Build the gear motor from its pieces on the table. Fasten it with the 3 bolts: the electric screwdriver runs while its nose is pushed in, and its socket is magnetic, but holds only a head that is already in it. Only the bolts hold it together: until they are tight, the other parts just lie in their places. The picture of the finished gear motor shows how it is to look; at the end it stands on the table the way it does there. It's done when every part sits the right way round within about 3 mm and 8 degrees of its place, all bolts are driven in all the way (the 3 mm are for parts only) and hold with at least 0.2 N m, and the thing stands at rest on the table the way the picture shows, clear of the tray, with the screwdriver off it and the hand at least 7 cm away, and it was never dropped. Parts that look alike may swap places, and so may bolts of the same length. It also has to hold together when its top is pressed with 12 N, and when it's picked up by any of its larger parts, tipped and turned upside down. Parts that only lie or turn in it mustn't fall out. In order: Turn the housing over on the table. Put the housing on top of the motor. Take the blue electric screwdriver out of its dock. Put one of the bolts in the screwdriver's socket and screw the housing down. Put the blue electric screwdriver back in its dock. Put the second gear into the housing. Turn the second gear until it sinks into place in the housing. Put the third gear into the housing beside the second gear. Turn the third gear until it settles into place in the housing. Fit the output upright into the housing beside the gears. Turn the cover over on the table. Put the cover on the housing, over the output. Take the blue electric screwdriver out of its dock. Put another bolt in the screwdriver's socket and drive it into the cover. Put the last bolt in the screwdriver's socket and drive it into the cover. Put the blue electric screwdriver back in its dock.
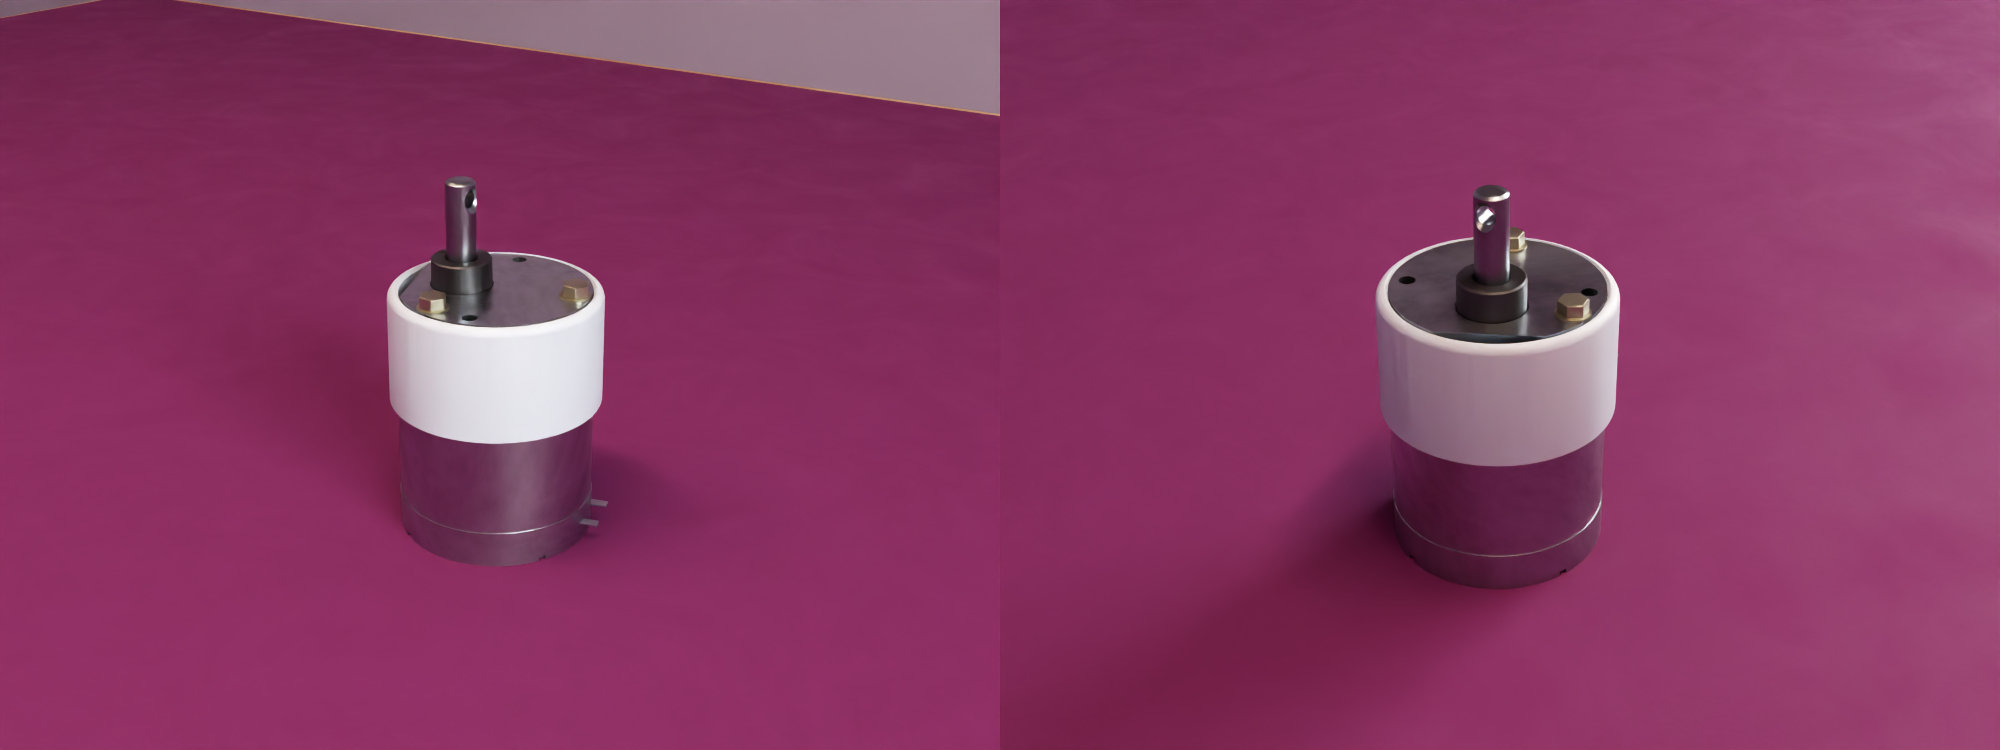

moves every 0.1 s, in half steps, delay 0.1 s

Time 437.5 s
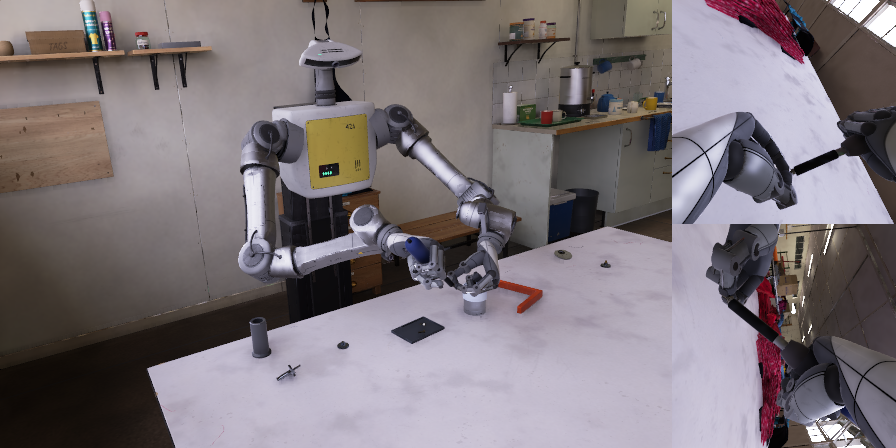C517 R543614495506560420592466482000t523565615i522542572m506541572r490534569e443621575 L560626525411538475461466586000t519456622i520443622m507451568r489453560e605611649

Rm500509492
hold
R501494504
R499494506
hold
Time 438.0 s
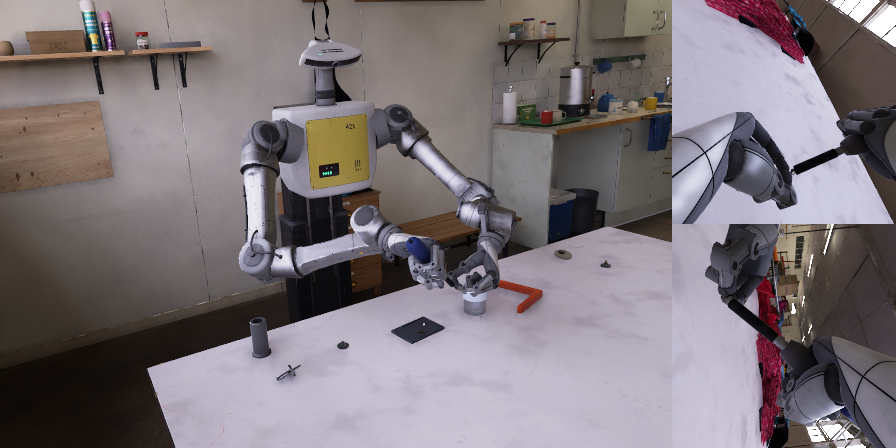C517 R543614495506560420592466482000t523565615i522542572m506541572r490535569e443621575 L560626525411538475461466586000t519456622i520443622m507451568r489453560e605611649

R495496504r499512489
R495498504
hold
R498498501
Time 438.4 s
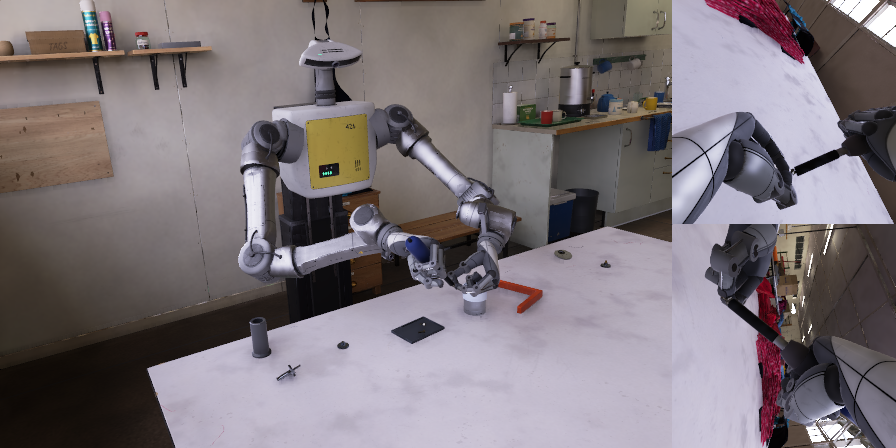C517 R543614496506560420592466482000t523565615i522542572m506541572r490535569e442621575 L560626525411538475461466586000t519456622i520443622m507451568r489453560e605611649

R500498500
hold
R501498502
R501496502m500509491
